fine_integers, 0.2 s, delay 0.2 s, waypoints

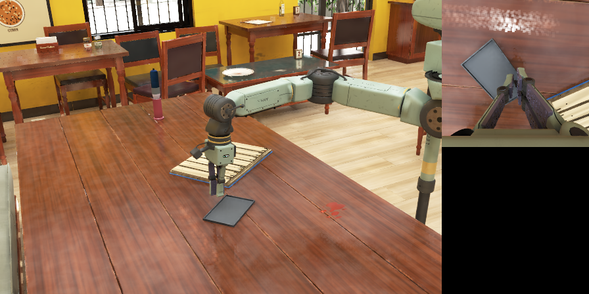R 787 -265 52, 8 2 -100, 7 -100 -2, 6. Base. Camera 1226 836 690, -35 -85 -39, -92 40 -5
78720,-26530,5209,-31189,-1146,-1250,603,0,0,0

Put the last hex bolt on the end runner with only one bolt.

76852,-28699,5278,-29722,-9048,-770,16,-2,-25,-1
